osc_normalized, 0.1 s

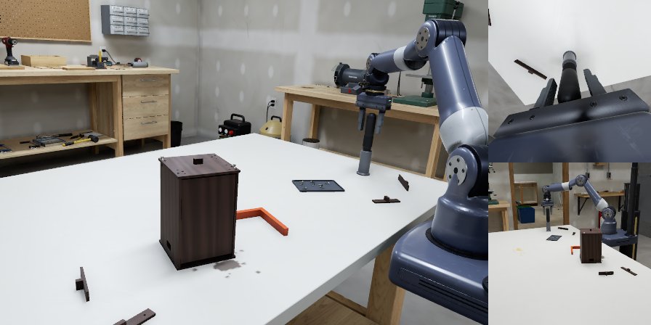R 502 -364 170, 0 0 -100, 100 -1 0, 56. Base. Camera -128 957 436, 65 -70 -29, -72 -69 6

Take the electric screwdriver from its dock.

[0.000, 0.000, -0.027, 0.000, 0.000, 0.000, -0.01, 0.000, 0.000, 0.000]
